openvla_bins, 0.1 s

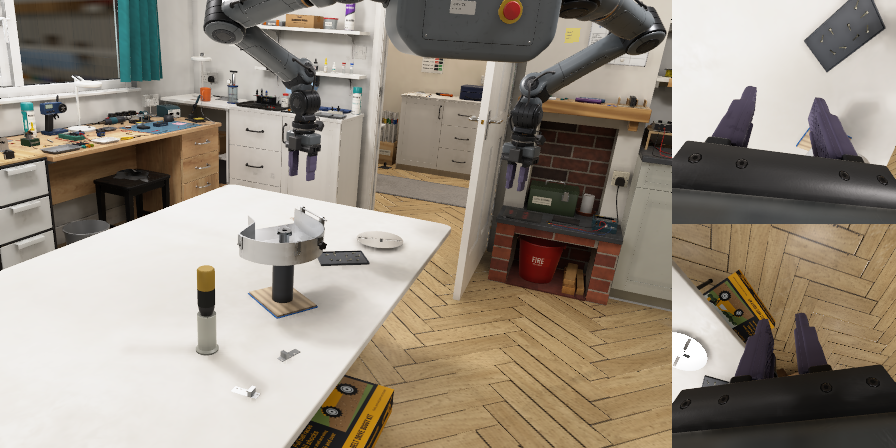R 534 -115 1637, -6 94 33, 74 26 -61, 25. L -100 -147 1611, -6 94 34, 77 26 -58, 56. Base. Camera 652, 6 -94 -33

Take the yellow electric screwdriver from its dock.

128 128 128 128 128 128 69 128 128 128 128 128 128 153 125 132 141
